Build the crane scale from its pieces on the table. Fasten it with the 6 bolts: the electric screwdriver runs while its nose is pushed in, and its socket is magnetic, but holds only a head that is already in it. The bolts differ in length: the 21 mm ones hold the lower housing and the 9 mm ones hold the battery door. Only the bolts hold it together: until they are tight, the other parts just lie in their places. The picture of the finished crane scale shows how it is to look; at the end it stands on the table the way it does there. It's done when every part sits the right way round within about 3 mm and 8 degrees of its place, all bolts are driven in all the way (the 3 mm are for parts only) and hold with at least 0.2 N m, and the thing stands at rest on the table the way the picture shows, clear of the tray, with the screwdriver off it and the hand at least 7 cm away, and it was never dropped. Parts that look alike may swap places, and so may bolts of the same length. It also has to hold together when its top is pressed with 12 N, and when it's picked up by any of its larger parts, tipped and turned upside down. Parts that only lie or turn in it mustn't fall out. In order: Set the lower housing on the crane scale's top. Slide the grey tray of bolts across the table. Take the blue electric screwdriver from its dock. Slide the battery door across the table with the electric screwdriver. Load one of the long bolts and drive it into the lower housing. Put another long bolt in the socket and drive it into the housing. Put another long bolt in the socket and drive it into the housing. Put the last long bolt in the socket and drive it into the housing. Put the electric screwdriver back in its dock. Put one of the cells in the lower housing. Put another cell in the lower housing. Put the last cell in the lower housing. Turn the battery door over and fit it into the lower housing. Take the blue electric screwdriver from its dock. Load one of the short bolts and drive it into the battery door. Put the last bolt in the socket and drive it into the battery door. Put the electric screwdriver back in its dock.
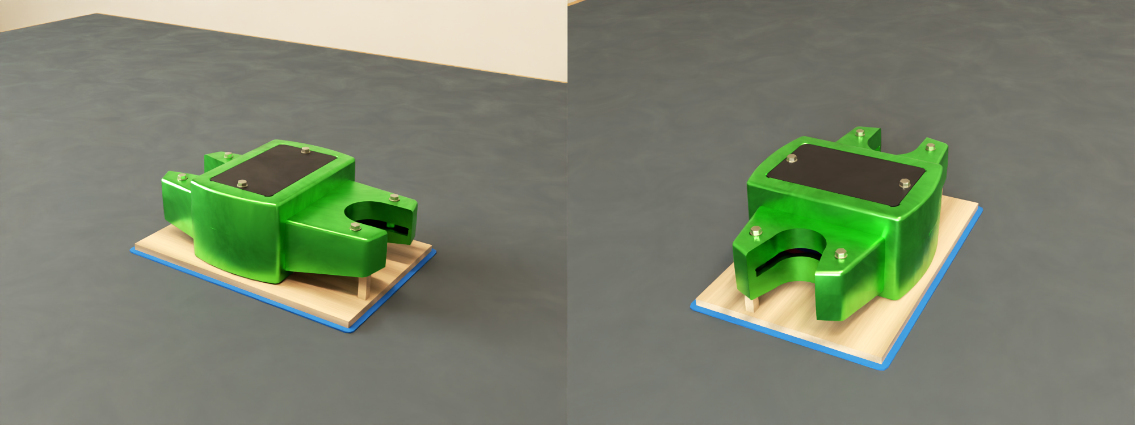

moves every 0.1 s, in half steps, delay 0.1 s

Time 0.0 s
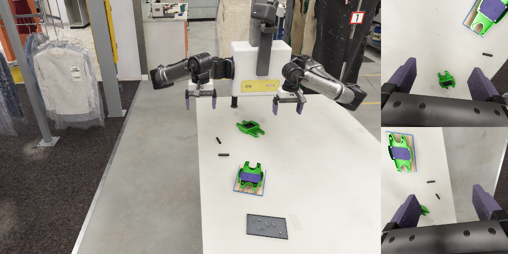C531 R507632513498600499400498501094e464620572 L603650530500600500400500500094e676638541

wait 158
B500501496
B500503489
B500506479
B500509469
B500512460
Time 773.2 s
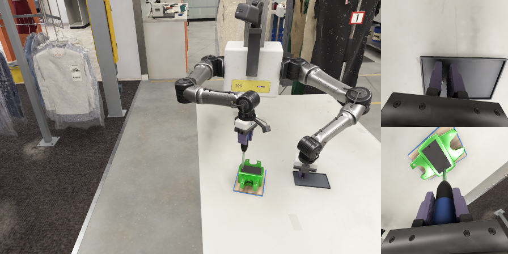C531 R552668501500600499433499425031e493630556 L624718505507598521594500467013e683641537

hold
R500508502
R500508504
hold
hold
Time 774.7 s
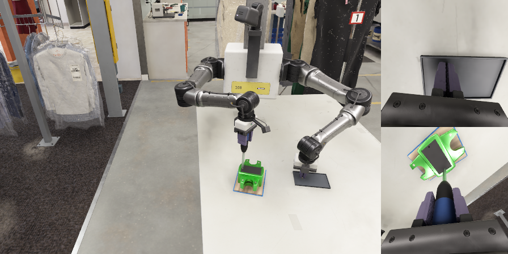C531 R552669501500600498433499425031e492635556 L623718505507598520594500467002e683643537

R500510502
L500500502500500500504
hold
hold
L500502500
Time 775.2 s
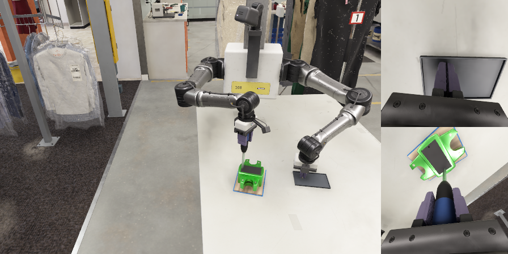C531 R552669501500600498433499425031e493635556 L624718505507598520594500467002e684643537

hold
R498510502
hold
hold
hold
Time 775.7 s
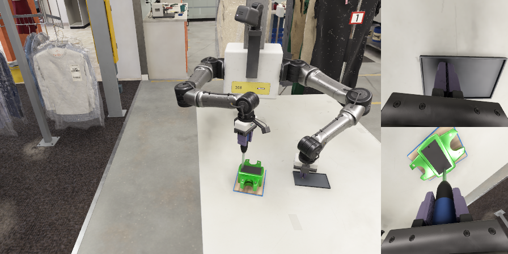C531 R552670501500600498433499425031e492635556 L624718505507598520594500467002e684643537

hold
R500510502
hold
hold
hold
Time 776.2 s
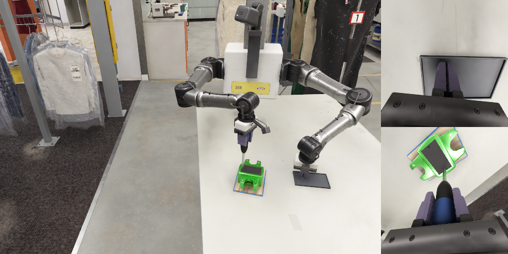C531 R552670501500600498434499425031e493635556 L624718505507598520594500467002e684643537

hold
hold
hold
hold
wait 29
L500496504500498500500
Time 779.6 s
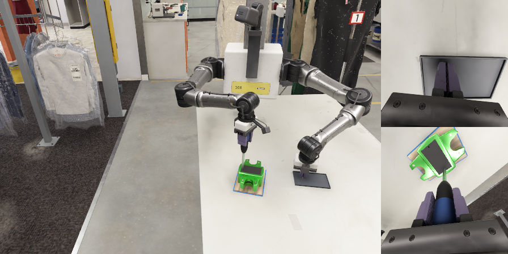C531 R552670501500600498433499425031e493635556 L624718505507598520594500467002e684643537

L498476506498490500500
L496456508492478502500
R500510502 L492454512486460504500
L490466516480444504500
L490476518478436500500
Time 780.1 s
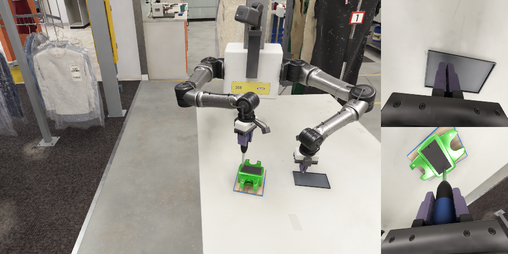C531 R552670501500600498433499425031e493635556 L622710507502599514599500488002e688639539

L488476516476434498500e518480510
L488476514478436496500
L490478512478436494500
L492482512480436490500
L492486512480434488500
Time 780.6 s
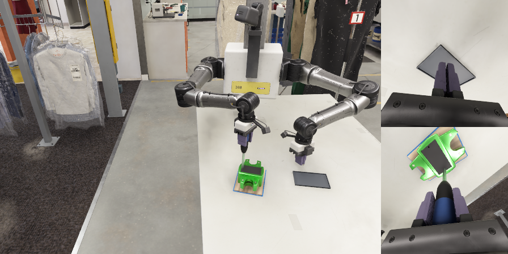C531 R552670501500600498433499425031e493635556 L619704510503600493589501546002e692636541

L492488512482434484500e470488482
L494490512484434482500
L494492510486436482500
L498494510488436480500
L500492512490434478500
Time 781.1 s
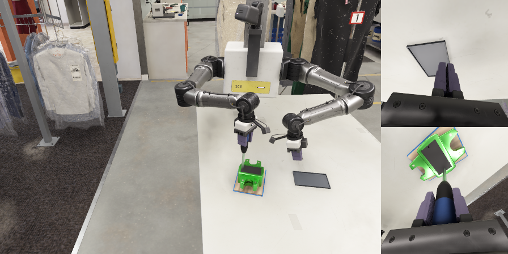C531 R552670501500600498433499425031e493634556 L617701513524596486548501587002e684634537

L500496512492434476500e452496477
L502498512496434476500
R498504502 L504496512500436476500
R500482504 L504496512502436476500e458486486
R502458504e504478498 L504498512504436476500e456468486
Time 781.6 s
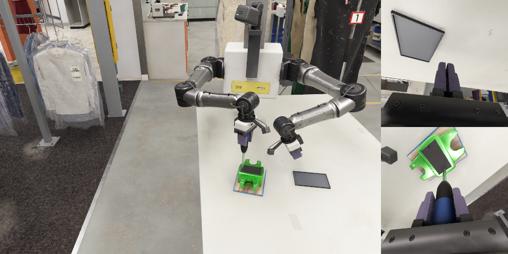C531 R552669501500600498433499425031e493635556 L618700516548588504491500600002e673634532

R514438508 L506498512506436478500e462470490
R532436514 L508498512508434478500
R562450527500498500500e532452494 L510496514512434480500
R582478539 L510500516514436482500e502520500
R592484547500498500500 L510496520518436484500
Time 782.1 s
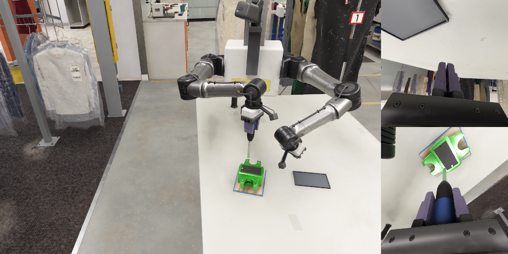C531 R561657506499600499434499425031e496626555 L620699519551576541436501577002e666632529

R594484547 L510492518518436484500
R592488543500498500500e558488491 L510498518520436486500
R590490545 L508498522522436490500e536516512
R591488549500498500500 L508498524524434494500
R592486547500496500500 L508494522522434496500
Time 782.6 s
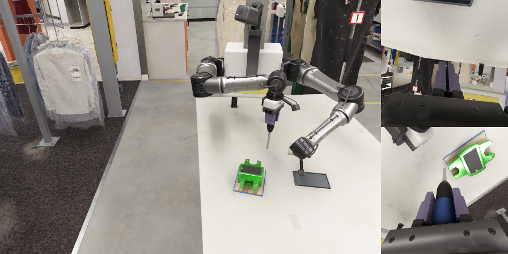C531 R585654518499600499435498424031e511622552 L622698525524560577404501529002e671637531

R592490545 L508498522524436498500
R590488547 L506496524522440500500
R590488547500498498500e574474507 L504498516514460500500
R588490545e576462513
R584496535500498500500
